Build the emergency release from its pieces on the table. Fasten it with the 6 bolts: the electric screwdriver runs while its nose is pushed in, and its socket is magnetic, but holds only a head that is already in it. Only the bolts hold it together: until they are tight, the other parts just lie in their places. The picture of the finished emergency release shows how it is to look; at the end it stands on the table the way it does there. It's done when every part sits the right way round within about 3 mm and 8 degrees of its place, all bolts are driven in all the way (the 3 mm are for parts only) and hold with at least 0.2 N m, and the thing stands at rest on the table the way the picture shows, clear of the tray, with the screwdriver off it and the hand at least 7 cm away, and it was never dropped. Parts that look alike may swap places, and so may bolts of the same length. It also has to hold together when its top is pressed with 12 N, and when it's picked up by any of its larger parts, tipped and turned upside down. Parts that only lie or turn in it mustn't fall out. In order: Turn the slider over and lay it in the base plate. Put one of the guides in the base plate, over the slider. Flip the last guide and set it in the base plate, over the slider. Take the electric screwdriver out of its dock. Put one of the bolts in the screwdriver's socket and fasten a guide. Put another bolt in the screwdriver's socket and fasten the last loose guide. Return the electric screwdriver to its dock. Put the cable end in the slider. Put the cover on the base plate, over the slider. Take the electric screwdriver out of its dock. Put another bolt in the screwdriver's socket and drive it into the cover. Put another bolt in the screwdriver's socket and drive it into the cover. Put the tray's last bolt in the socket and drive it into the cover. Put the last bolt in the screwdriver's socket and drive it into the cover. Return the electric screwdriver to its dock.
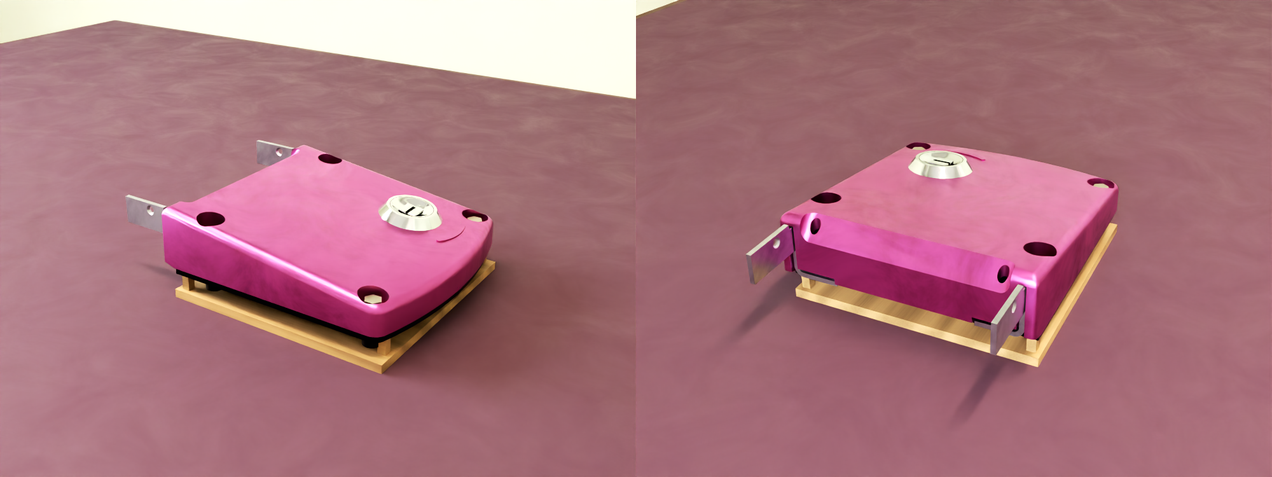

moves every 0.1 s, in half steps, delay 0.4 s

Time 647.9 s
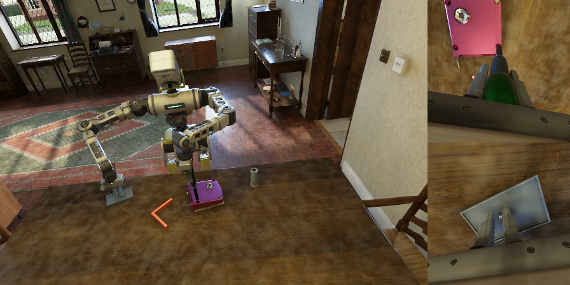C535 R339741487501600501401501485015e303658543 L454691456503600500501500400034e502641508

L582482540500466502500
L584482541500464502500
L586480543500462500500
L588476541500462500500
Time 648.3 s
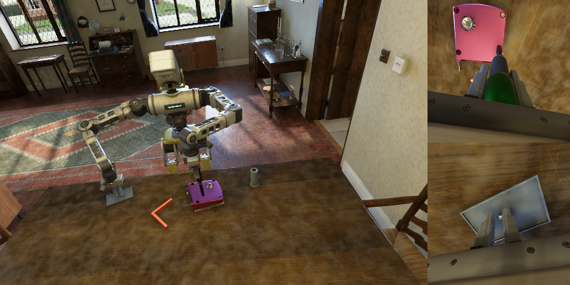C535 R339741487501600501401501485015e303658543 L463689461503600500515500401034e510640511

L589476539500462500500
L589478537502462500500
L589482539502464500500
L590482541500464500500
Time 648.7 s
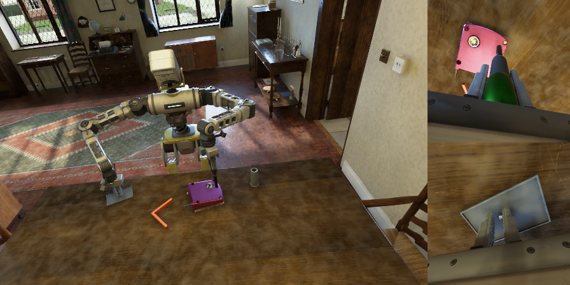C535 R340741487501600501401501485015e303658543 L484685471501600500544499410034e531641523

L590480543500462500500
L590478543500462500500
L590478541500464500500
L587478539500464500500
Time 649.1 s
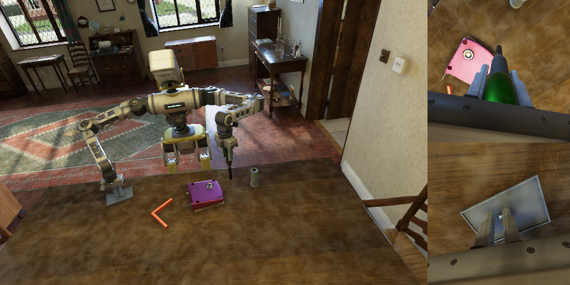C535 R339741487501600501401501485015e303658543 L501681478501600501565500424034e540640533

L579484536500466500500
L563494532500472500500
L536510520500484500500
L511518509
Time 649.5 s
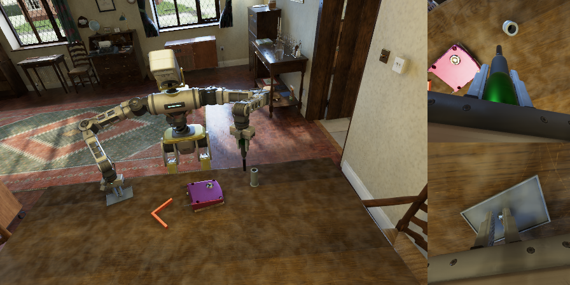C535 R340741487501600501401501485015e303658543 L522677488500600500585500448034e551640551

L500512502
hold
hold
hold
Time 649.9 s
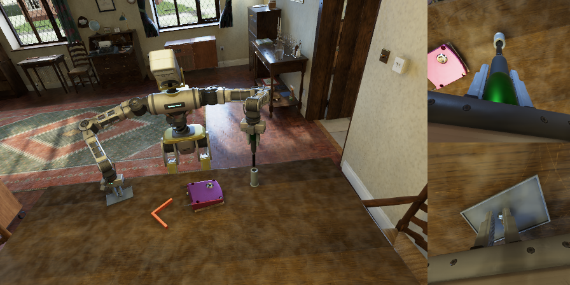C535 R340741487501600501401501485015e303658543 L531678493500600500591500459034e554641558

hold
E511498
E536493
E569486
E599480
E615476
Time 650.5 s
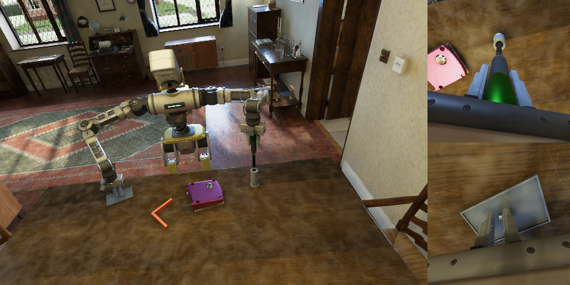C535 R339741487500600501401501485015e303658543 L531679493500600500591500459034e554642559

E612477
E589482
E555489
hold
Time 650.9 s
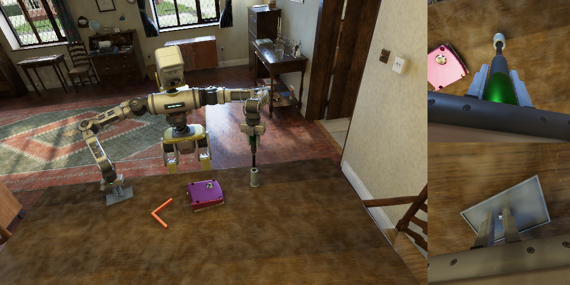C535 R340741487501600501401501485015e303658543 L531679493500600500591500459034e554642559

hold
hold
hold
hold
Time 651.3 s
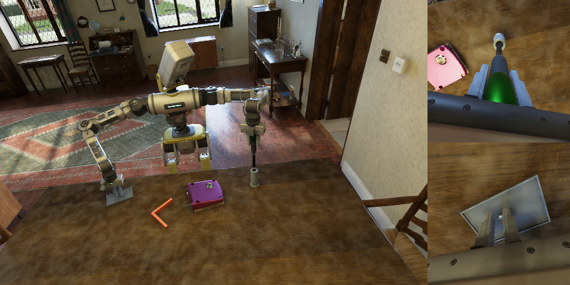C535 R340741487501600501401501485015e303658543 L531679493500600500591500459034e554642559

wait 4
L500500500
L500512500
L500526500
L501544501
L501558501
L501568501
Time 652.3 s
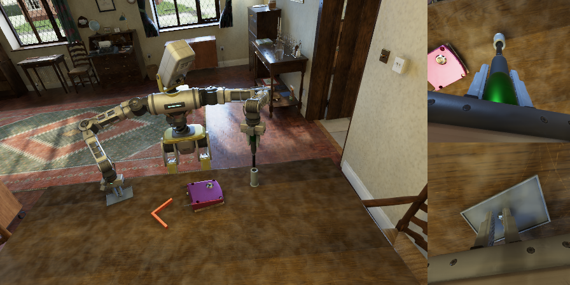C535 R339741487501600501401501485015e303658543 L531679493500600500591500459034e554642559

L501570501
L500568503
L501562504
L501548504
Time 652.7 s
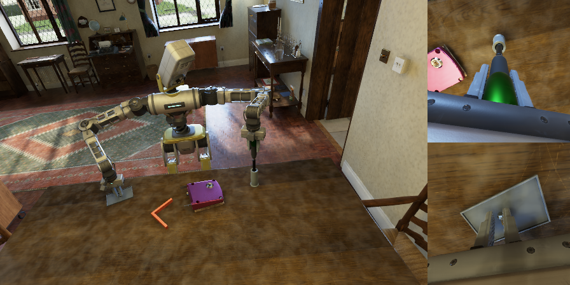C535 R340741487501600501401501485015e303658543 L531690493500600500591500459034e555645561

L501532504
L500520500e500498500
L499516499
L499508499
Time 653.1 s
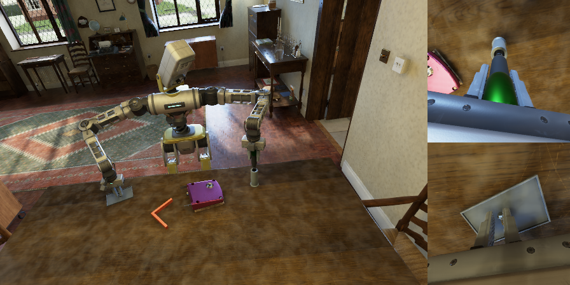C535 R339741487501600501401501485015e303658543 L532703493500600500591500459034e555647562

L499502501
hold
hold
L500500500500500500518
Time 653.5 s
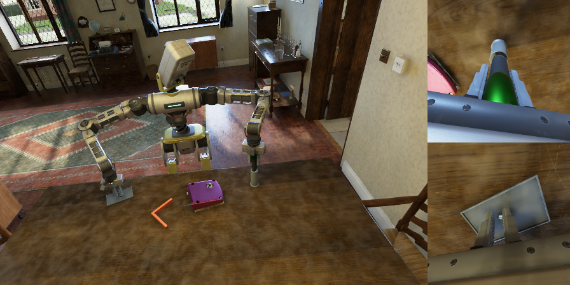C535 R340741487501600501401501485015e304657542 L532709494500600500591500459034e555648562

hold
hold
hold
hold
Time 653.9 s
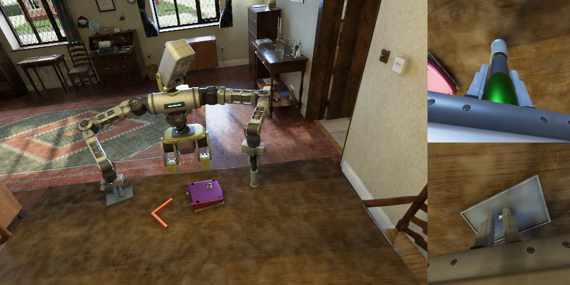C535 R340741487501600501401501485015e304657542 L532710494500600500591500459034e555648562

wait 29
L501498504
L503498506
hold
hold
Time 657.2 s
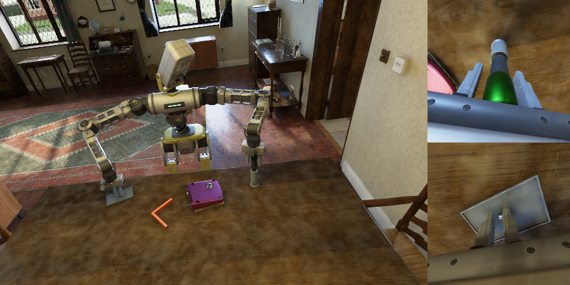C535 R339741487501600501401501485015e304657542 L532710494500600500591500459052e555648562

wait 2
L500500500500500500460
L500500500500500500460
L500500500500500500460
L500500500500500500490
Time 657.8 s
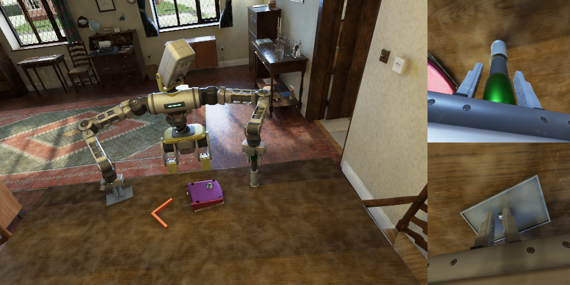C535 R339741487501600501401501485015e304657542 L532709494500600500591500459052e555648562

L500500500500500500490
L500500500500500500490
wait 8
L500498500
L500488500
L501472501
L501448501
L501426501
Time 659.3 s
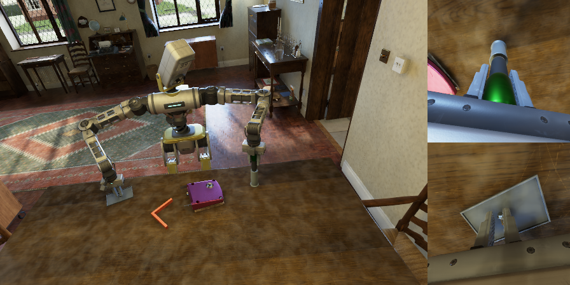C535 R339741487501600501401501485015e304657542 L532709494500600500591500459034e555648562

L501414499
L500408500
L499412499
L499420499
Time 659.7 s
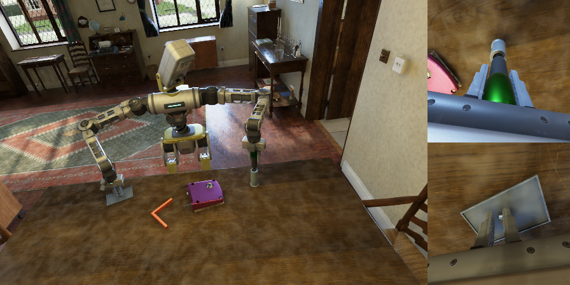C535 R340741487500600501401501485015e304657542 L532702495500600500591500459034e555647563

L499440499
L499460499
L499478499
hold
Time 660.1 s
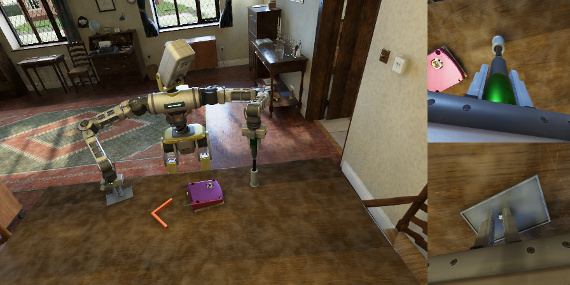C535 R339741487500600501401501485015e304657542 L532681494500600500591500459034e555643561

hold
hold
hold
hold
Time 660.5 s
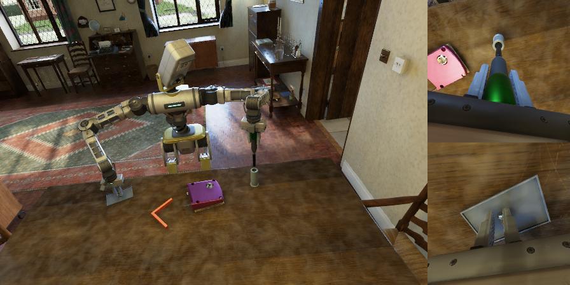C535 R339741487500600501401501485015e304657542 L532676494500600500591500459034e554641560

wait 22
E498500
E486501
E462503
E431506
E399509
E372511
E353512
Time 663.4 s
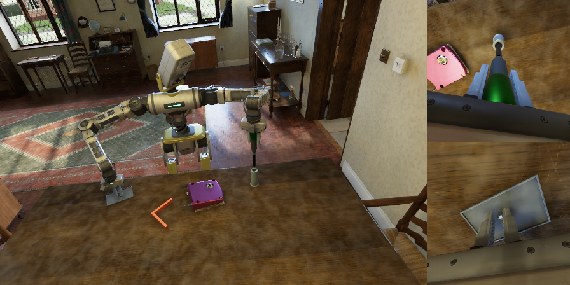C535 R340741487500600501401501485015e304657542 L532676494500600500591500459034e554641560

E342513
E340514
E348513
E364512
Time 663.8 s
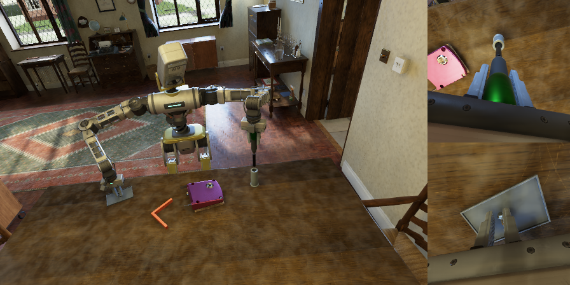C535 R340741487500600501401501485015e304657542 L532676494500600500591500459034e554641560

E389509
E420507
hold
hold
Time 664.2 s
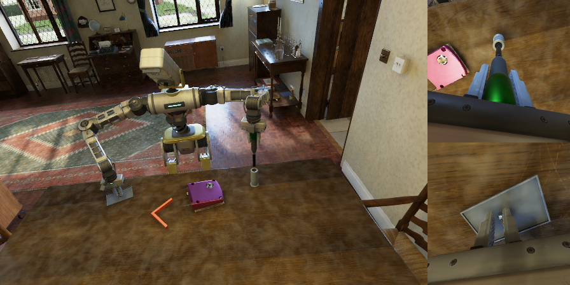C535 R339741487500600501401501485015e304657542 L532676494500600500591500459034e554641560

hold
hold
hold
hold
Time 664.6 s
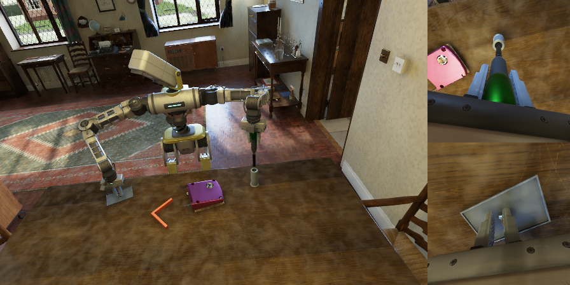C535 R339741487501600501401501485015e304657542 L532676494500600500591500459034e554641560

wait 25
R498500504500498500504
R494498508500494500500
R489498518500488500500
R484500527500482500500
R481502533500478500500
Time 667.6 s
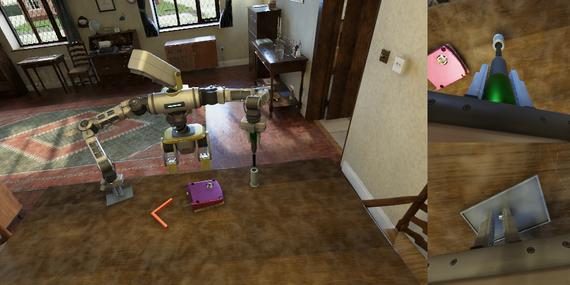C535 R340741487501600501401501485015e304657542 L532676494500600500591500459034e554641560

R481502533500478500500
R484502527500480500500
R487502519500484500500
R492502512500490500500
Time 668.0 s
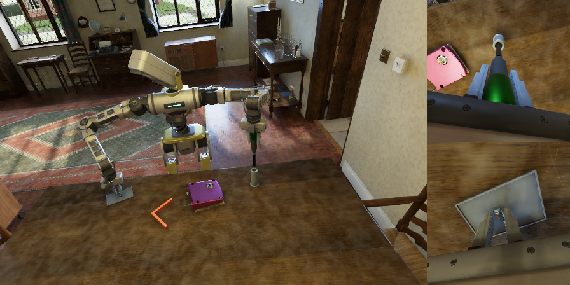C535 R337740490500600501403500476019e302655546 L532676494500600500591500459034e554641560

hold
hold
hold
hold
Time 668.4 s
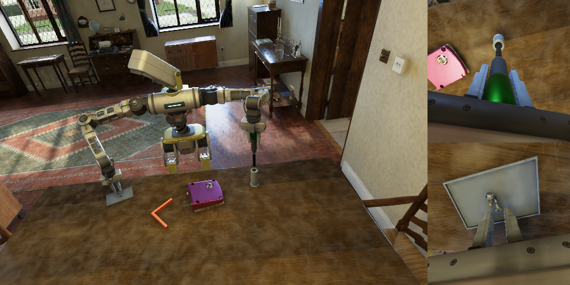C535 R334741496500600501407500462019e300652550 L532676494500600500591500459034e554641560

hold
R500504500
R500516500
R500524503500502500500
R501522502
R500514500
hold
